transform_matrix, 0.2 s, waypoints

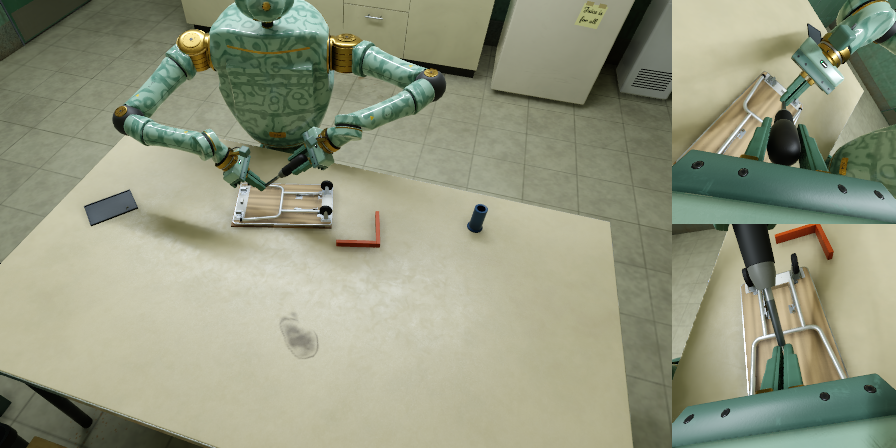R 467 -12 851, 0 66 -75, 100 -1 0, 3. L 469 99 943, 0 -74 -67, -87 -33 37, 34. Base. Camera 1473 246 1854, -65 -2 -76, -3 100 1
right matrix: 0.011 1.000 0.004 0.467 0.753 -0.011 0.658 -0.012 0.658 -0.004 -0.753 0.851; gripper: 0.003
left matrix: 0.495 -0.869 -0.002 0.469 -0.585 -0.331 -0.741 0.099 0.643 0.368 -0.672 0.943; gripper: 0.034
base: 0.000 0.000 0.000

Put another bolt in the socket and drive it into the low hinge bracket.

right matrix: 0.007 1.000 0.003 0.467 0.746 -0.007 0.666 -0.009 0.666 -0.002 -0.746 0.854; gripper: 0.005
left matrix: 0.493 -0.870 -0.002 0.470 -0.585 -0.330 -0.740 0.100 0.644 0.366 -0.672 0.946; gripper: 0.024
